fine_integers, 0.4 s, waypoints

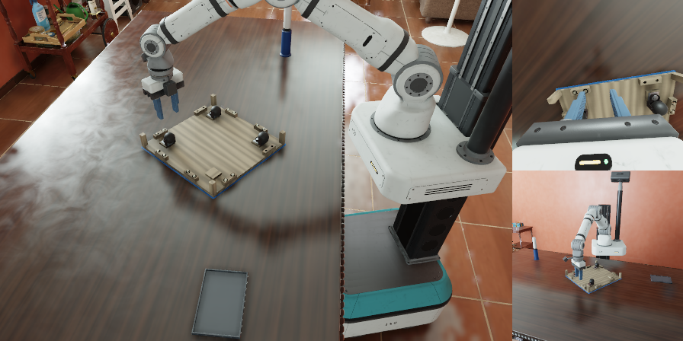R 703 -216 75, 1 0 -100, -83 -55 -1, 45. Base. Camera 612 829 776, -13 -72 -68, -99 17 0
70273,-21583,7496,-27635,14786,-105,4479,0,0,0

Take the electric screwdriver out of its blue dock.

63525,-28141,10477,-27828,14437,-58,4968,84,1,-8
